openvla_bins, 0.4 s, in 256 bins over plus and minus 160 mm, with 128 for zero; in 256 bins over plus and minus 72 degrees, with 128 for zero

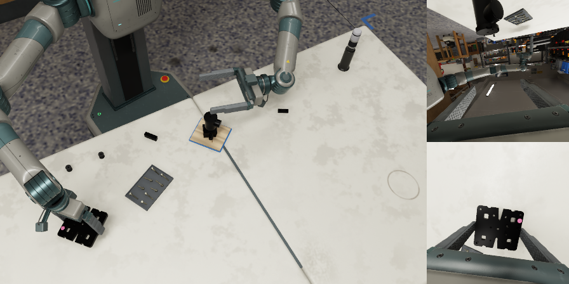R -405 252 1359, 14 51 85, -92 -24 30, 124. L -17 -156 1414, -96 18 -23, 27 82 -51, 128. Base. Camera 2128, 1 -53 -85

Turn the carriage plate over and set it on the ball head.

178 73 136 130 142 106 219 128 128 128 128 128 128 255 128 128 128
